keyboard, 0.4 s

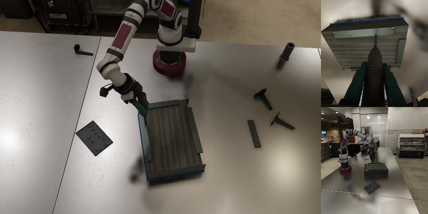R -59 882 564, 42 91 -1, 1 0 100, 32. Camera 1108, 0 84 54, 100 0 0

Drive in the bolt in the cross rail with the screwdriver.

> a1 f2 x32
